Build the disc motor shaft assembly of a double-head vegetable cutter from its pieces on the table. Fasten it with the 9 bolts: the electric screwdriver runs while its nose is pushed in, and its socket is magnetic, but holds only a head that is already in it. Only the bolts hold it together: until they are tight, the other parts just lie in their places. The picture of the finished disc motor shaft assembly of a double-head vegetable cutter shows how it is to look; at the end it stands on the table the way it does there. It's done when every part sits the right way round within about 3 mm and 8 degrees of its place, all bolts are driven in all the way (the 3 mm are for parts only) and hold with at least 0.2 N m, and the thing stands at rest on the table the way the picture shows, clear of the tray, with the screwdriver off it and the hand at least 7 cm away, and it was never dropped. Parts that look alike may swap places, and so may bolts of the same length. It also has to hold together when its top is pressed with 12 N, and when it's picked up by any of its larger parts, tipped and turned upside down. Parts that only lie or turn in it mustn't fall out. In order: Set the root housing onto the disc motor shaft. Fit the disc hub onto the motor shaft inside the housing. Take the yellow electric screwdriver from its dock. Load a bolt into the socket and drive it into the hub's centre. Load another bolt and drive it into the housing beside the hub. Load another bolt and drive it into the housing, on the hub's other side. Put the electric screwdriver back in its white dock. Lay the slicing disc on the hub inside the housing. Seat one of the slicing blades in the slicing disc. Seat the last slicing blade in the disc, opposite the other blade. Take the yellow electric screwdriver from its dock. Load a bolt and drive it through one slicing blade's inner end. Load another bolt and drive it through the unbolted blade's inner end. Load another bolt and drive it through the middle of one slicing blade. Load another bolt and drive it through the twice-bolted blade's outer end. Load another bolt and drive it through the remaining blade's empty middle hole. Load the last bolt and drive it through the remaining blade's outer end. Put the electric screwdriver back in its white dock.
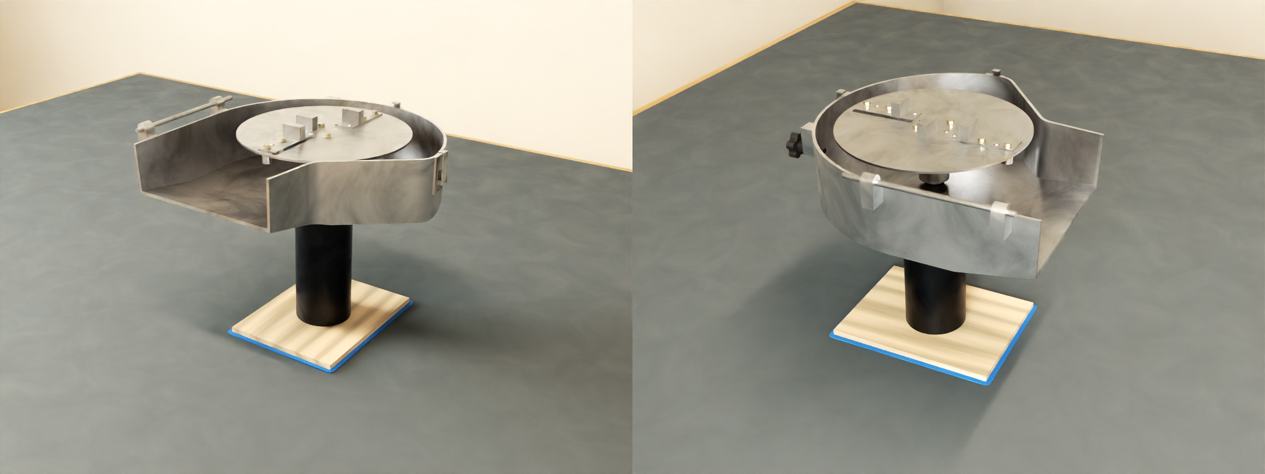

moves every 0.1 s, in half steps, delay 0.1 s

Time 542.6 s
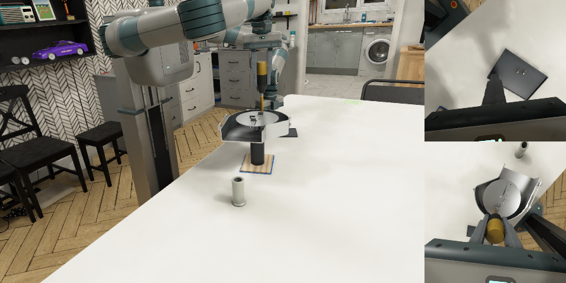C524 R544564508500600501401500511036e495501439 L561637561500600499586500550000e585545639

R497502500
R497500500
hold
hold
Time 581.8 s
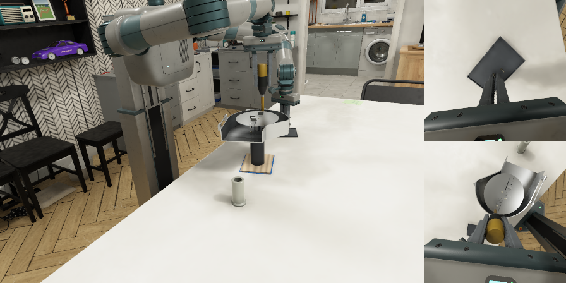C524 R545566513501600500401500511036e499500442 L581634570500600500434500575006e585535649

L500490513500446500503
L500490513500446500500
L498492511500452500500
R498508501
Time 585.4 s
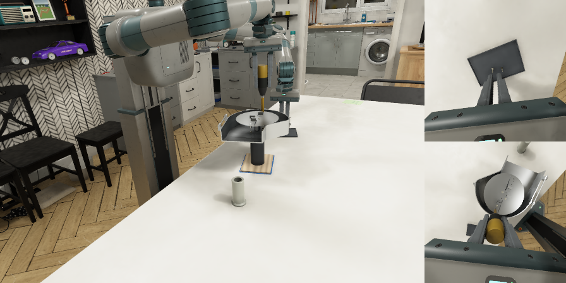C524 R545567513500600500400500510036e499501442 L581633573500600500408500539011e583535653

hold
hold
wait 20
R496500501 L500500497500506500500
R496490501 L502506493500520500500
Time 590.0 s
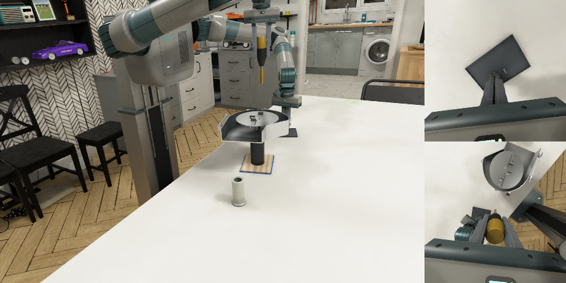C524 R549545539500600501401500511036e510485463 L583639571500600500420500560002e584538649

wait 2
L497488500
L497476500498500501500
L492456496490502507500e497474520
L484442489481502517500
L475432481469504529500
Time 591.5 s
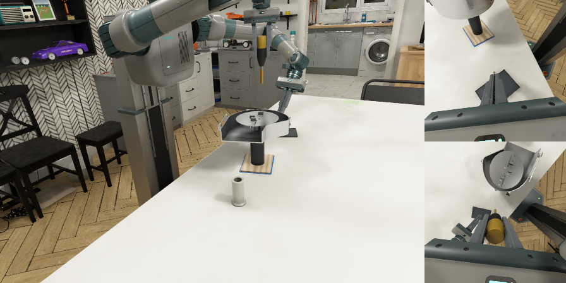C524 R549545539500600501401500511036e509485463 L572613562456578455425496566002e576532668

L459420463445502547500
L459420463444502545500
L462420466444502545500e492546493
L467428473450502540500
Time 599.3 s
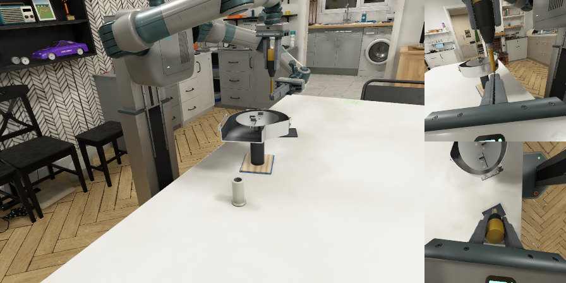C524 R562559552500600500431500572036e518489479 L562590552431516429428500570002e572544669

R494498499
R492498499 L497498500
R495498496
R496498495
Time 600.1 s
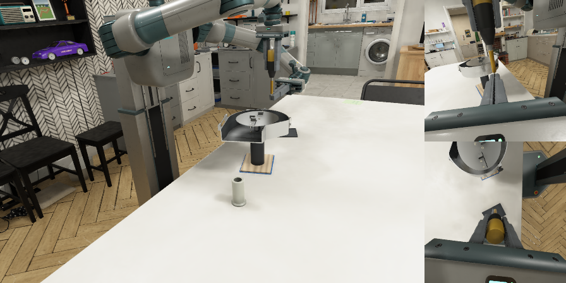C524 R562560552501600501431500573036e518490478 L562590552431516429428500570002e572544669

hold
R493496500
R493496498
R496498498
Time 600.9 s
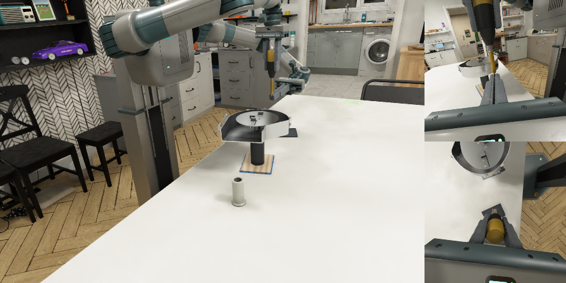C524 R562560552501600500425500566036e518490478 L562590552431516429428500570002e572544669

R496496501500390500500
R496496501501388502500
R496496501501388502500
R496496501501390502500
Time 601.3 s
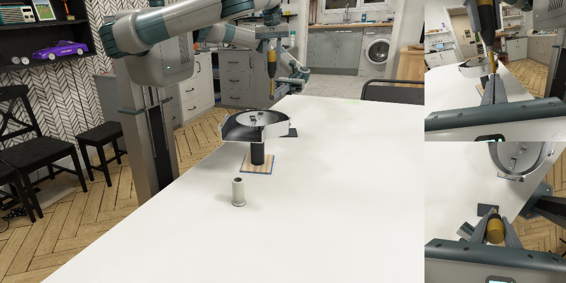C524 R562560552501600501401501513036e518493478 L562590552431516429428500570001e572545669

R494496499501390502500
R494498499501390502500
R494498499501406502500
R494498499501440502500
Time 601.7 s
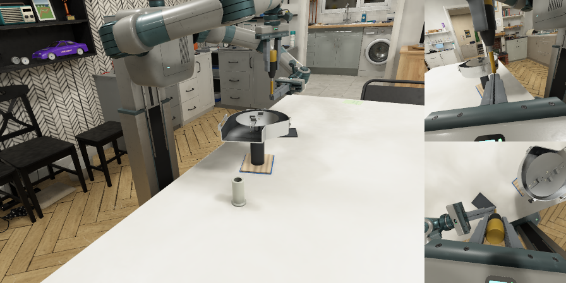C524 R562560552501600501412501452036e519496478 L562590552431516429428500570002e572545669

hold
hold
hold
hold
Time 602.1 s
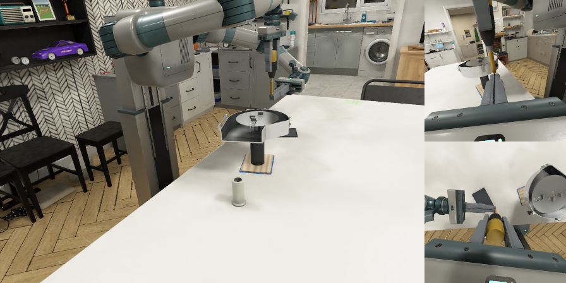C524 R562561552500600501427501431036e519498477 L562590552431516429428500570001e572545669

hold
hold
L497498500500500500514
L497498500500500500508
R496498501
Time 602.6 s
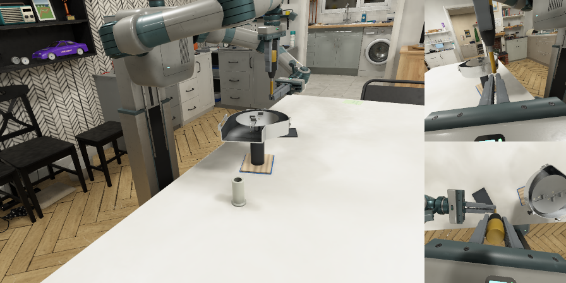C524 R561561552500600501428501431036e519498477 L562590552431516429428500570015e572545669

L497498500
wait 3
R496492498
R496488498
R496480498
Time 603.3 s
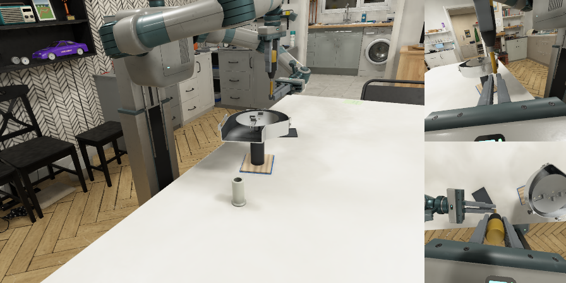C524 R561561552499600502427501431036e519498478 L562590552431516429428500570009e572545669

R497474500
R497466500
R497468500
hold
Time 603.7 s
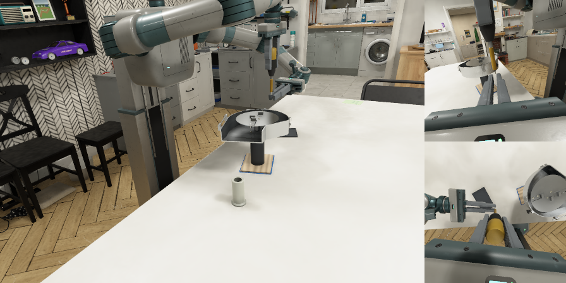C524 R561558552500600502427501431036e519496478 L562590552431516429428500570009e572545669

hold
hold
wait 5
R492494493499502498500 L498498501
R484492472499510498500 L503500508
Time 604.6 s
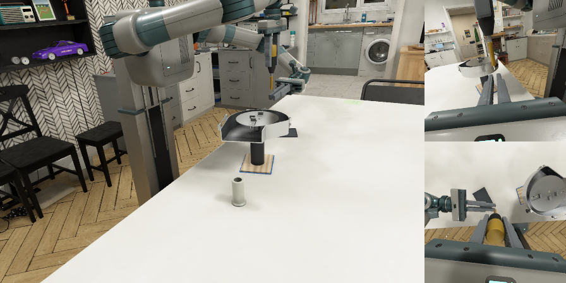C524 R561555552500600502427501431036e518495478 L562590552431516429428500570009e572545669

R470490445500520500500 L508504514503498498500
R457488414500532500500 L515514523514498495500
R446484393501540502500 L519526528527496489500
R439484381500544500500 L521536531543494484500
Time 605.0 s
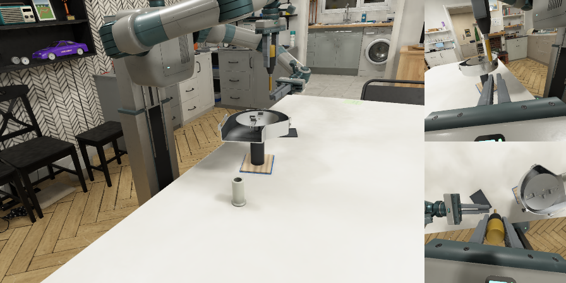C524 R559555547500600501423501436036e515494471 L563590553431517429428500569009e572544670

R438482376500546500500 L521546534553492480500
R438484376500546500500e426486393 L518552537559490478500e506448511
R439484378498548501500 L518554537559488475504
R439486378500548503500 L515556536561486474500
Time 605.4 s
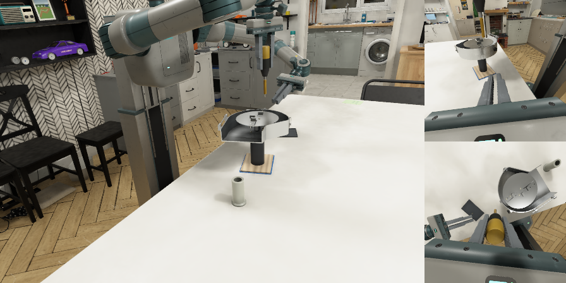C524 R549553526501600502409502460036e505492452 L567598559437542435425488565009e572537673

R439492378500548503500 L515558536559484472497
R438498376501546502500 L514560535559482472500
R439508378500546500500 L513558533557480472500
R442522381500546500500e402516418 L511558532555478470500
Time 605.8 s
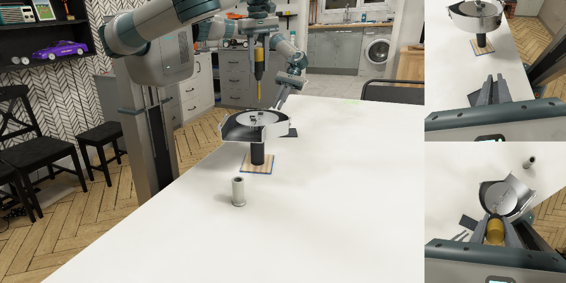C524 R540552506501600501401501486036e490491436 L570608565450570449418480553013e573531674

R450532395498542501500 L510558530554476469500
R464534430498528501500 L512558529555476466500
R479530463 L515556529553474464500
L516554528549474462500
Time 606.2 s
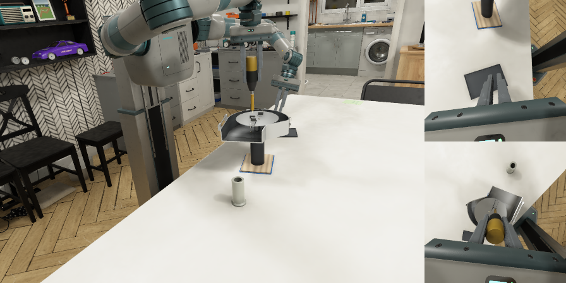C524 R532556488501600501400501509036e475494424 L571618570469590469409481536011e575529670

R496506498500502500500 L515552529546474462500
L511550524540476464500e534518429
L507546520534480469500
L506538511521486479500
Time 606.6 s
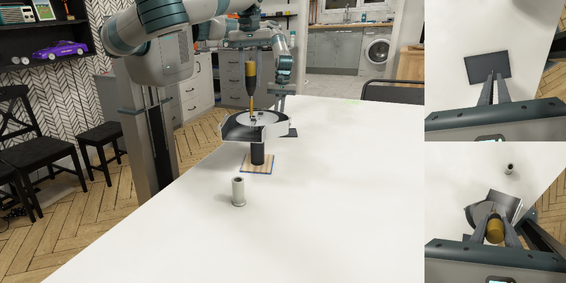C524 R531559487500600501401500511036e474496423 L574627575491599491402492519011e580531661

L502528506
hold
hold
hold
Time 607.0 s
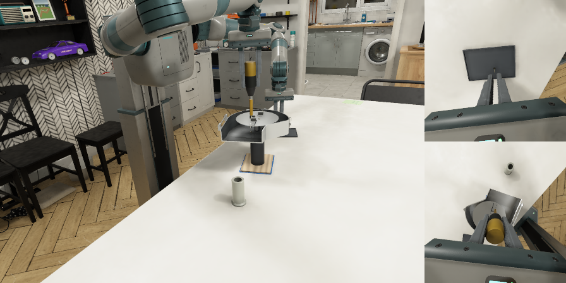C524 R531559487500600501401500511036e474496423 L575632576500600500401500512011e583534655

hold
hold
hold
L497498500
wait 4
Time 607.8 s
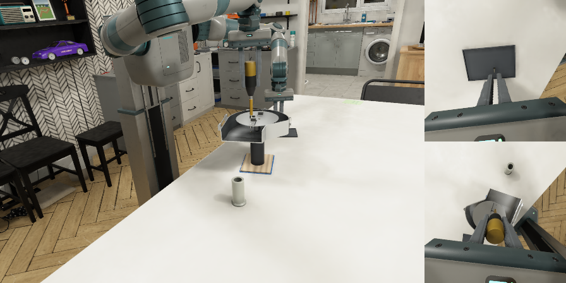C524 R531559487500600501401500511036e474496423 L575633576500600500401500512011e583534655

hold
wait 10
R498502501 L498502497500500500503
R499516506 L498514494
R499526508 L497522490500500500497
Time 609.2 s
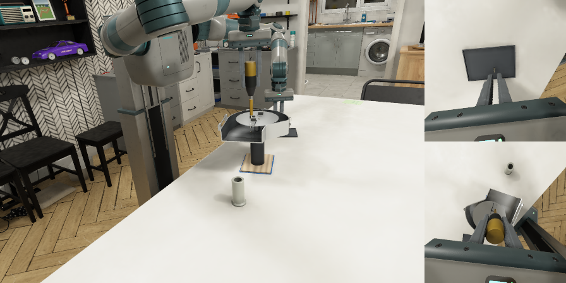C524 R531559487501600501401500511036e474496423 L575633576500600500401500512014e583534655

R500524507 L497522492
L498514494
R497502502
L497502500
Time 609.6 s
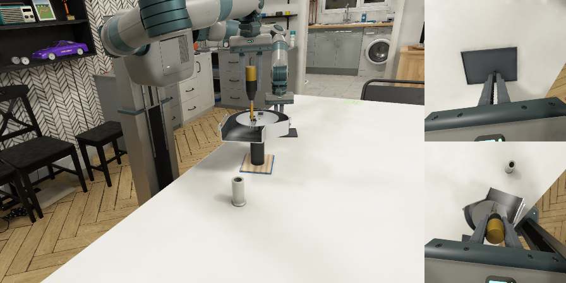C524 R532563488500600501401500511036e476498423 L575636575500600500401500512008e583536653

R494498502 L497502500
R494498499 L497504500
R495498496 L498506501
L498506501
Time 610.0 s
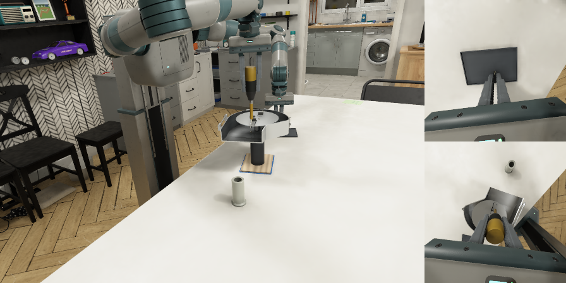C524 R531563488501600501401500511036e476498423 L575637575500600500401500512008e583536653

R499498498 L497504500
L497504500
R498498501
R497498502 L497502500
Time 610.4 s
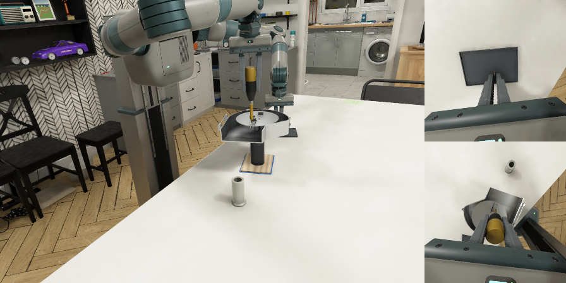C524 R531564488500600501401500511036e475499423 L575638575500600500401500512008e583537652

hold
R496498501 L497500500
R496500501
R496502498
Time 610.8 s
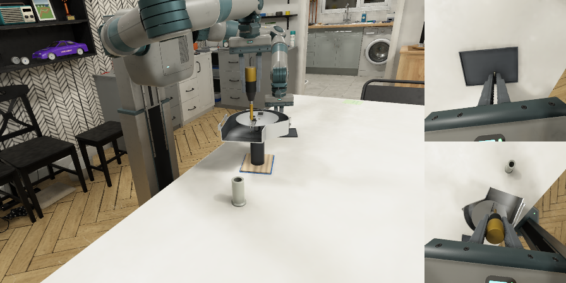C524 R531564488501600501401500511036e476499423 L575639575500600500401500512008e583537652

hold
R497498500
hold
hold
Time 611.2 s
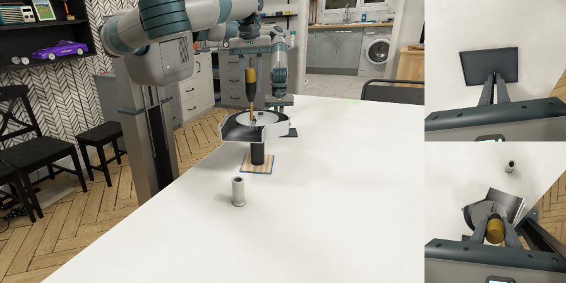C524 R531564488501600501401500511036e476499423 L575639575500600500401500512008e583537652

hold
hold
L497500500500500500492
R497500500
R497504500
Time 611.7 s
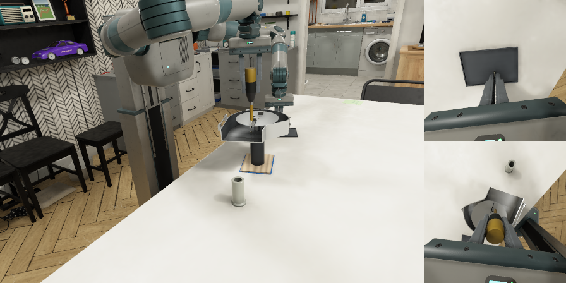C524 R531564488501600501401500511036e476499423 L575638575500600500401500512001e583537652

R496510501
R496512501
R496512501
R497514500
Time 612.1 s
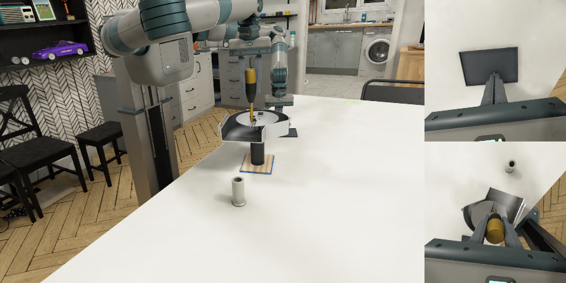C524 R531566488501600501401501511036e476500423 L575639575500600500401500512001e583537652

L499492498
R497510500 L499482498
L496464495495504504500
L493450490486508511500
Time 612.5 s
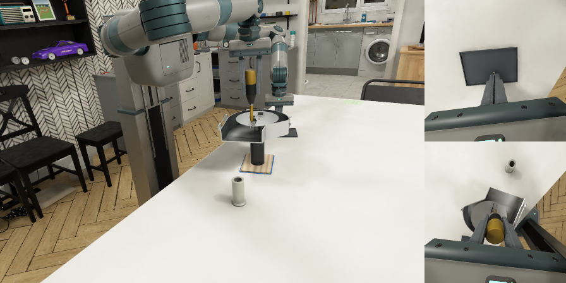C524 R531566488501600501401501511036e476500423 L575637575500600500401500512001e583537652

L485442484476514521500
L480438477466520531500
R497510500 L480436470457524536500
L479434466451526538500
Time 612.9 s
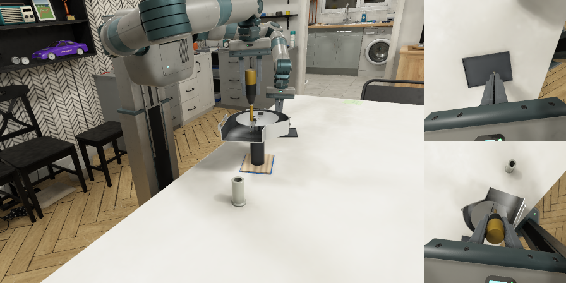C524 R531566488501600501401501511036e476500423 L572628572488598488403490521002e581533659

L479434463447526536500
L478432461446526534500
L478432461444524533500
L477430460443522531500e484508522
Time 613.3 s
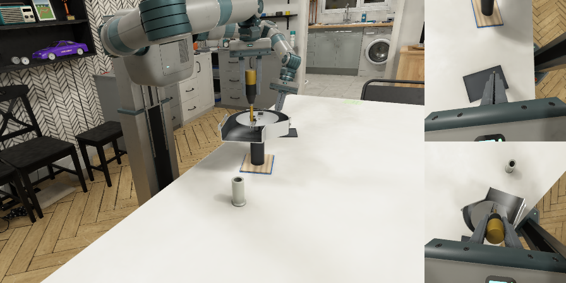C524 R531566488501600501401500511036e476500423 L569618567465587464410480540002e576530668

L477430460440520531500
R494510499 L477428460439520529500
L475430461438518527500
L478428461437516526500
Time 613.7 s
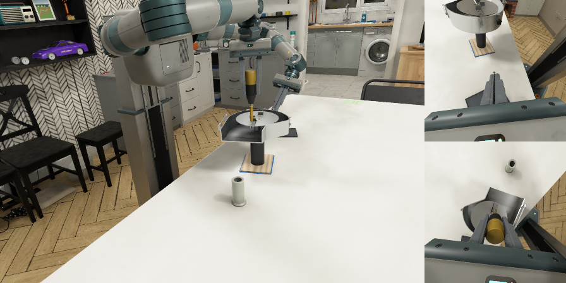C524 R531566488501600501401501511036e476501423 L566607560447564445419481556002e574532672

L476428463437514526500
L478426461435512524500
L482434466441508522500
L485444474451506518500
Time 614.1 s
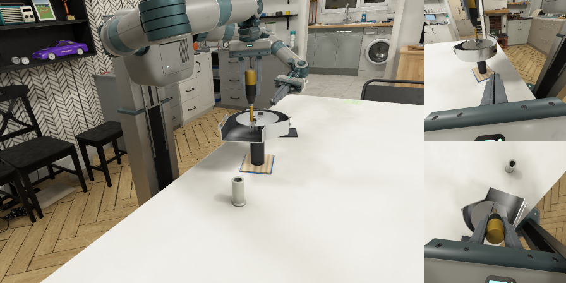C524 R531567488501600501401501511036e476501423 L563596554435534432426492567002e572539671

L489460483467504513500
Le504514489
hold
R497510500
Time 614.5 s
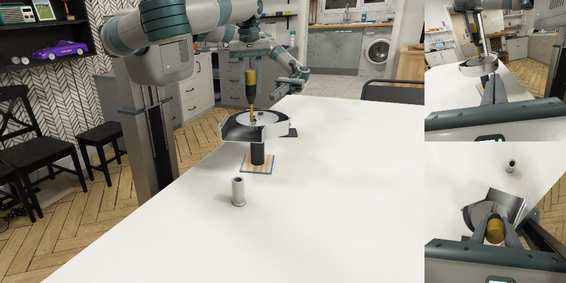C524 R531567488501600501401501511036e476501423 L562590552432516429428500569002e572545669

hold
hold
hold
hold
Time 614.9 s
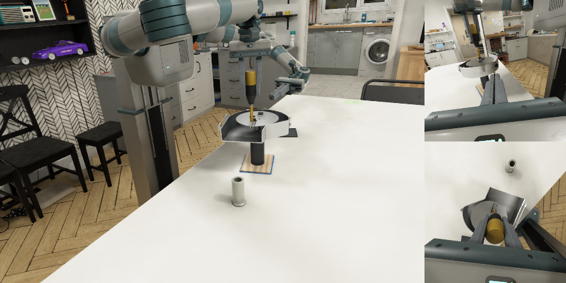C524 R531567488501600501401501511036e476501423 L561590552432516429428500569002e572544669

hold
hold
hold
hold
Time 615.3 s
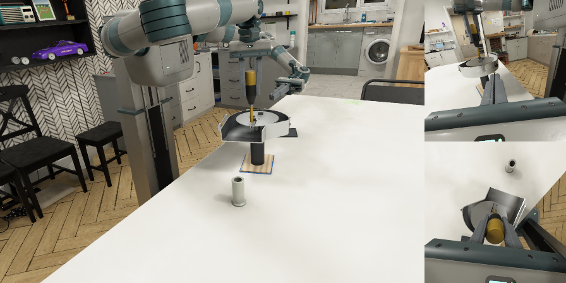C524 R531567488501600501401501511036e476501423 L561590552431516429428500569002e572544669

hold
hold
hold
hold
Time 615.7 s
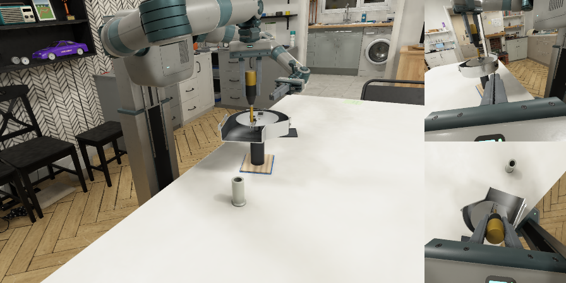C524 R531567488501600501401501511036e476501423 L561590552431516429428500569002e572544669

hold
hold
R496508501
hold
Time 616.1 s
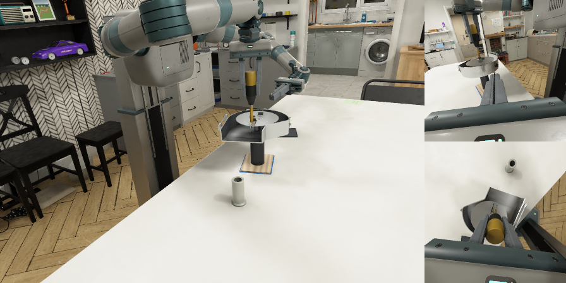C524 R531567488501600501401501511036e476501423 L561590552431516429428500569002e572544669

hold
hold
R496508498
hold
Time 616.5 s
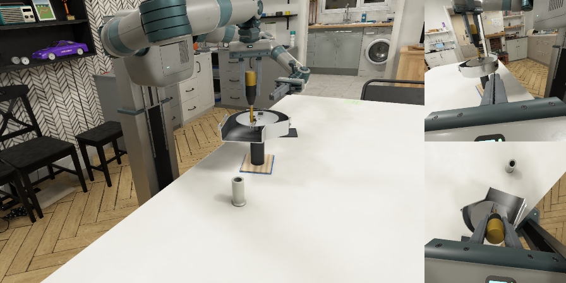C524 R531567488501600500401501511036e476501423 L561590552431516429428500569002e572544669

hold
hold
hold
hold
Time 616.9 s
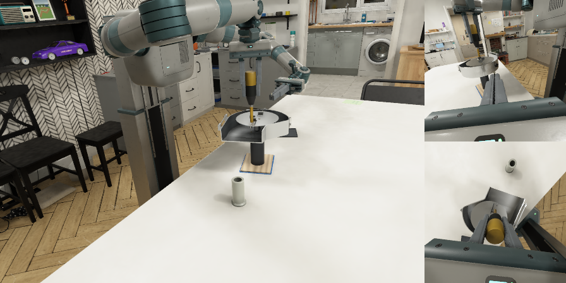C524 R531567488501600501401501511036e476501423 L561590552431516429428500569002e572544669

hold
hold
hold
hold
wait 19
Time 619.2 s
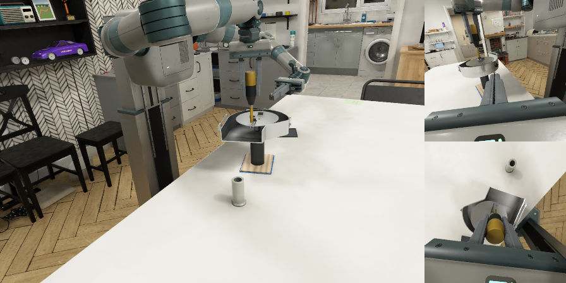C524 R531567488501600501401501511036e476501423 L561590552431516429428500569002e572544669

hold
hold
hold
hold
hold
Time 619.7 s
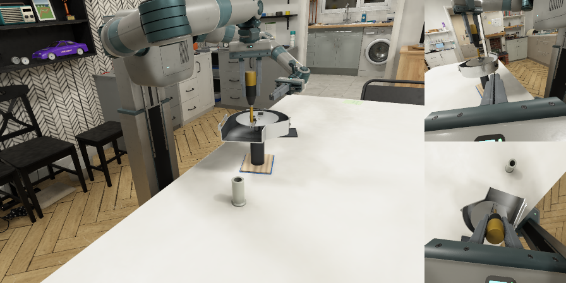C524 R531567488501600501401501511036e476501423 L561590552431516429428500569002e572544669

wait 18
R496502501
R496494501
R496482501
R496472501
